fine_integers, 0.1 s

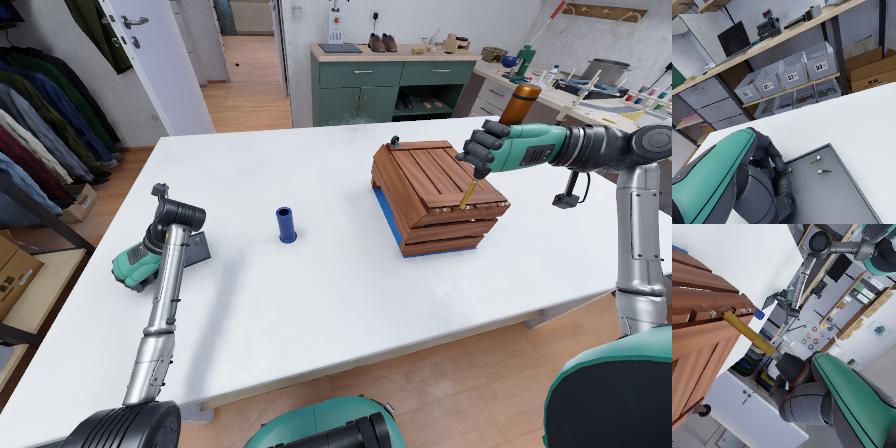R 500 -362 1043, 96 26 -13, -28 95 -14, 0, tips 34 64 102, 20 39 66, 5 37 66, -9 34 62, -22 32 59. L 517 318 761, 16 19 -97, 38 -92 -12, 1, tips 17 -35 106, 18 -58 108, 6 -44 74, -10 -40 66, -21 -39 59. Base. Head -14 37. Camera 161 -20 1243, 65 -19 -74, -23 -97 4
50038,-36175,104293,-3476,16653,943,0,3444,6447,10221,1994,3877,6611,536,3744,6624,-911,3384,6183,-2195,3206,5919,51663,31779,76054,-29129,-5608,-2906,115,1735,-3497,10623,1828,-5844,10785,613,-4379,7444,-979,-4003,6607,-2145,-3901,5937,0,0,0,-2395,6519

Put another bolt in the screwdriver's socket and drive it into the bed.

50168,-36171,103928,-3427,16534,963,0,3412,6489,10218,2087,4656,5662,544,4760,5846,-953,4377,5479,-2105,3903,4822,51718,31760,76038,-29126,-5606,-2897,132,1734,-3477,10635,1852,-5787,10732,606,-4387,7462,-985,-4021,6542,-2070,-3872,5947,1,7,0,-2391,6514
